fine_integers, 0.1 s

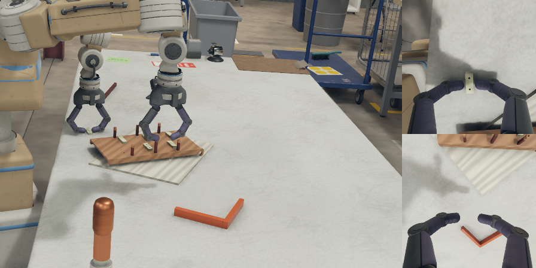R 366 -295 131, 0 0 -100, 100 3 0, 30, tips 0 -24 130, 0 23 131. L 300 112 -3, 0 0 -100, 100 -3 0, 18, tips 0 18 128, 0 -16 128. Base. Camera -264 -1664 739, 44 82 -36, 90 -44 9
36567,-29543,13141,-21886,-22537,32,2977,0,-2354,12986,0,2283,13072,30002,11237,-346,22529,21869,63,1754,0,1841,12811,0,-1573,12758,0,0,0

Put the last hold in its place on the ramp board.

36565,-29557,13142,-21892,-22552,45,2998,0,-2368,12988,0,2245,13061,30031,11221,-305,22515,21855,74,2020,0,1967,12978,0,-1664,13024,3,6,4
